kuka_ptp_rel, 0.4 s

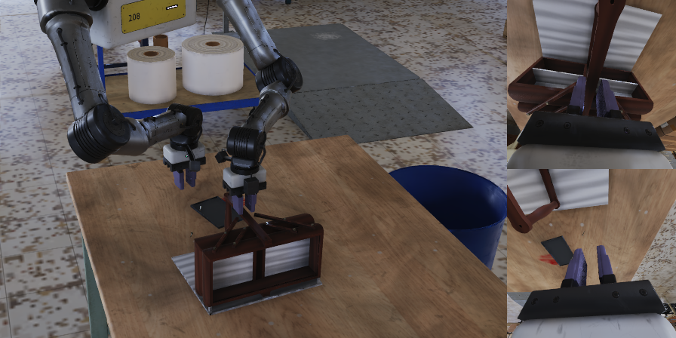R joints 51 23 -112 117 41 -78 -55, 239 -48 205, -1 0 -100, -31 -95 0, 20. L joints 36 11 -73 85 37 -87 44, 413 -12 189, 0 0 -100, 38 92 0, 21. Torso joints 599. Base. Camera 1549 -1257 1174, -59 66 -46, 74 67 2

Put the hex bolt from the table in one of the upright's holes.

L: PTP_REL {A1 0.74, A2 0.57, A3 0.88, A4 3.38, A5 0.80, A6 -3.06, A7 1.05}
